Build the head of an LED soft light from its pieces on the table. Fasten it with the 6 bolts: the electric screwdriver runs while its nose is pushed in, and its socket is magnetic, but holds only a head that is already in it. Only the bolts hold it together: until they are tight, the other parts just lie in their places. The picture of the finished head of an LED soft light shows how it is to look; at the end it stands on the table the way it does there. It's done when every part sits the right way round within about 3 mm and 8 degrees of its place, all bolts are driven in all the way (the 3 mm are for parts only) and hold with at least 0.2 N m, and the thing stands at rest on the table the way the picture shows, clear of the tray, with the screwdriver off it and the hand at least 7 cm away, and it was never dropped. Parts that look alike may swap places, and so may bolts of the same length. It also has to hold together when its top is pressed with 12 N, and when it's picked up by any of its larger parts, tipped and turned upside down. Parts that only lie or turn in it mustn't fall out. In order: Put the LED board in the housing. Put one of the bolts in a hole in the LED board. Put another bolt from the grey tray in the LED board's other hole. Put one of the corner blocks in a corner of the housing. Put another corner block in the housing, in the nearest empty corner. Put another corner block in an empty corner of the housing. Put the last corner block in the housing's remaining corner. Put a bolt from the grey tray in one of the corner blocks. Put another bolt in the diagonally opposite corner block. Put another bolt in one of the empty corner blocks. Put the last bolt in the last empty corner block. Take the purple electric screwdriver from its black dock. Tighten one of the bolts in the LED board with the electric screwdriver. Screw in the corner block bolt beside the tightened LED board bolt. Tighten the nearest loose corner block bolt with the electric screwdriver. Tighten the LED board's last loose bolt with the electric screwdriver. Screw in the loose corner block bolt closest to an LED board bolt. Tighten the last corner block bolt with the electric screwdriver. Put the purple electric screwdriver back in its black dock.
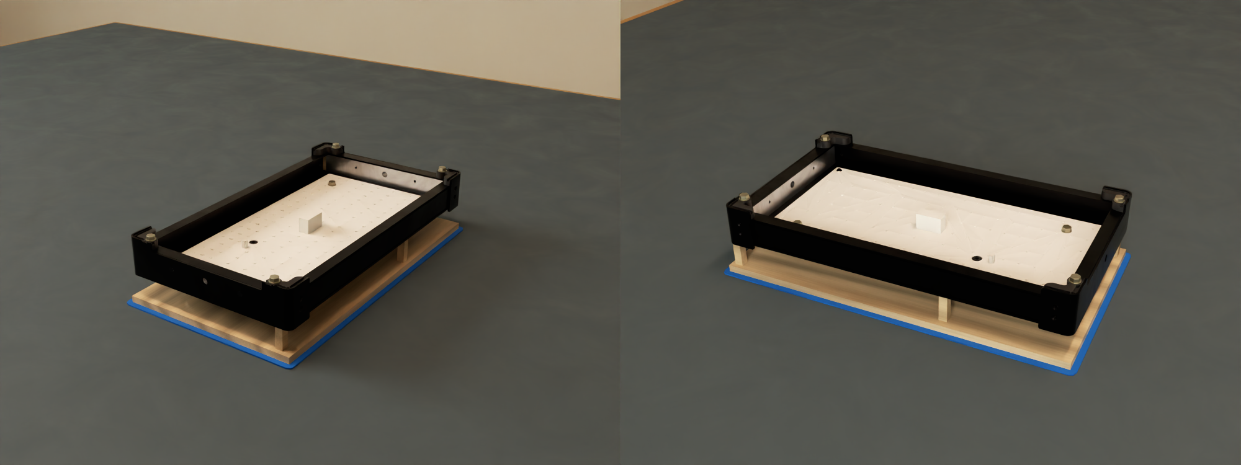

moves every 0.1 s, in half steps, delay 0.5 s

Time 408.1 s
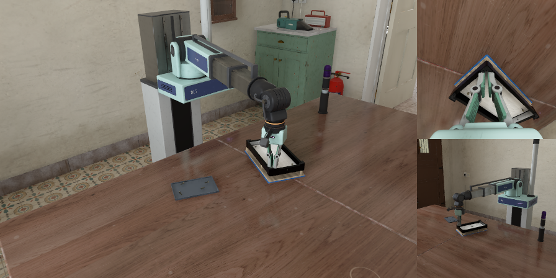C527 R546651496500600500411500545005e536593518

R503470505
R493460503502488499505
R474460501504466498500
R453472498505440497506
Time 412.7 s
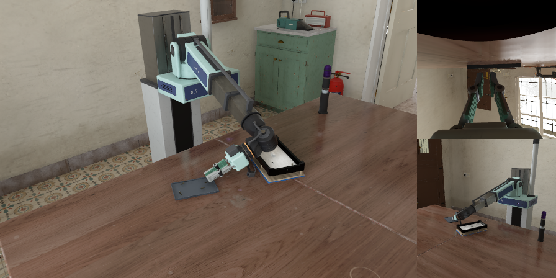C527 R492659491414544475527500404013e531627527

R500506500500500500496
R500506500
R498506501
R502500499
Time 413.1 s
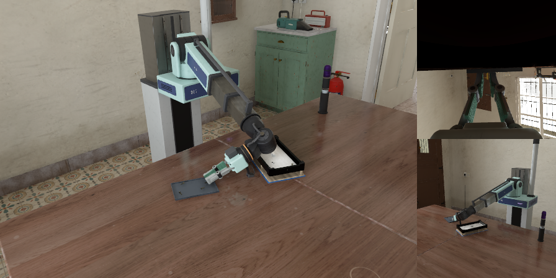C527 R491661491414544475527500404016e530628527

hold
hold
R500500500
hold
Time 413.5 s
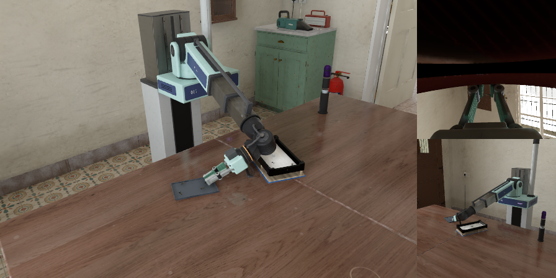C527 R491662491414544475527500404011e531629527

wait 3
R500498500
R501498502
R502498504
hold
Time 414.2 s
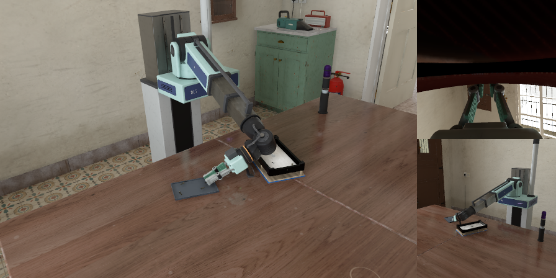C527 R491662491414544475527500404011e531628527

hold
R501502502
hold
R500502500
R500502500
hold
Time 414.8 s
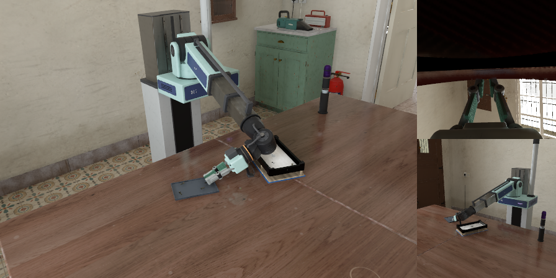C527 R491661491414544475527500404011e531628527

hold
hold
hold
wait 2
R500502500502500499494
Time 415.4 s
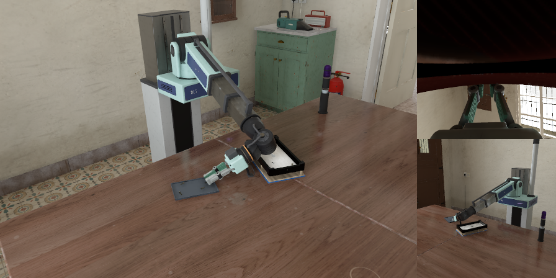C527 R491662492414544475527500404011e531629527

R500502500502500499494
R500502500502500499494
hold
hold
R500502500499500498500
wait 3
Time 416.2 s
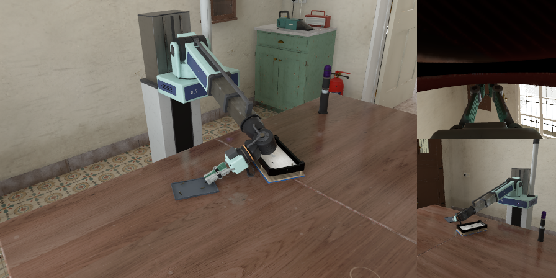C527 R491662492414544475528500404006e531628527

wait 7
R500494500
R501478502
R506460508501500497500
R521446521504498489500
R540444536507498477500
R557450555511496463500
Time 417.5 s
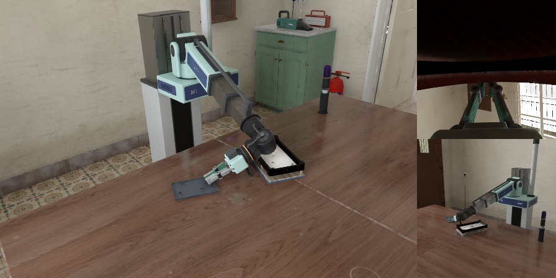C527 R491662492414545475528500404006e531628527

R571458568513496454500
R581460576516494450500
R587458578517494447500
R586456581519494447500
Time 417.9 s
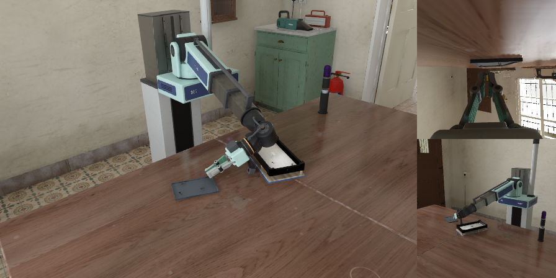C527 R495654495417550476528500404006e532619531

R586458581519494447500
R584466582520494446500
R586478583520494446500
R590490585522494445500
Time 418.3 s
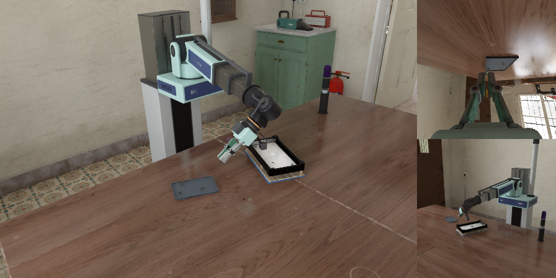C527 R508646507435573479531500405006e533601541

R594498590522494445500
R594500590524494444500
R592500589524496444500
R587498584523496447500
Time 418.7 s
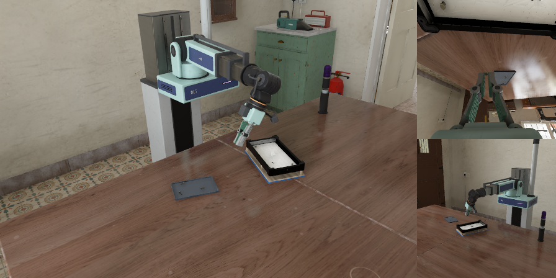C527 R523640521463592486535500406006e532587551

R581496576521496452500
R569496565518496458500
R552502548514496469500
R532514529510498480500
